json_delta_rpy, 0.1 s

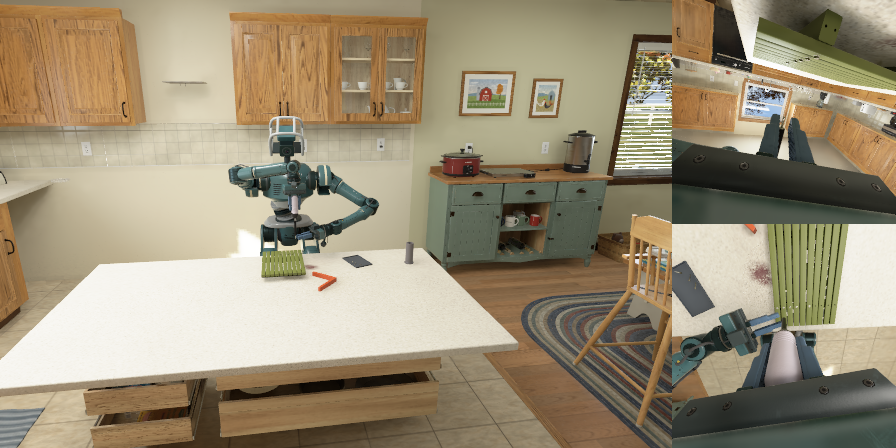R 439 16 1043, 1 0 -100, 18 -98 0, 33. L 435 36 883, 25 -96 -12, 97 25 0, 13. Base. Camera 2499 -86 1568, -95 14 -29, 15 99 0

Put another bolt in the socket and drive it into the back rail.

{"right": {"position": {"x": 0.3, "y": -1.3, "z": 0.5}, "grip": 0.01}, "left": {"position": {"x": 10.1, "y": 4.1, "z": -1.1}, "rotation": {"roll": 3.2, "pitch": 0.2, "yaw": -1.7}, "grip": 0.00}}
